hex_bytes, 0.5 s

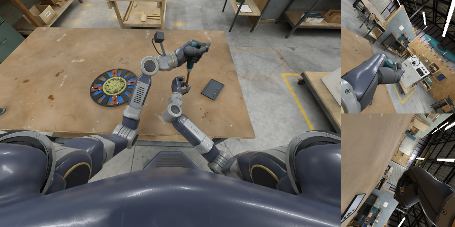R 93 481 419, 77 21 60, -61 0 79, 0, tips 18 41 106, 19 54 107, 6 45 62, -10 43 56, -22 42 51. L 150 286 394, 96 3 -27, -27 6 -96, 0, tips 34 -65 101, 20 -41 66, 5 -39 66, -9 -34 62, -22 -32 59. Base. Head 0 64. Camera 1350, 0 90 44, 100 0 0

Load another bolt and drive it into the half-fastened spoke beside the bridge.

800800800800800800EFB8007948017F285F8018007F685A8027E484C8007E8834800800800800800800FFF7F580B80E800800800800800800800800800800800800800800800800800
